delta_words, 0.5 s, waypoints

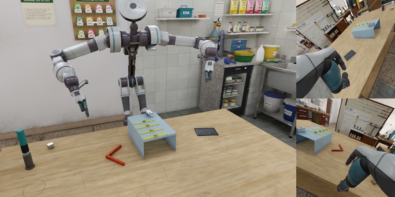R -434 598 1259, 27 96 -5, 34 -14 -93, 52, tips 21 7 156, 22 103 156, 9 56 79. L 476 477 1572, 0 100 0, 18 0 98, 1, tips 24 -43 133, 27 -74 135, 9 -54 92. Base. Camera 752, 0 37 93, 100 1 0

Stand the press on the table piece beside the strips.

R left 97 down 33 near 70 cw 29 tipright 15 close 11t500509498i500493498m500500500 L right 0 tipaway 0 open 1t500500500i499500500m500500500 B500500500
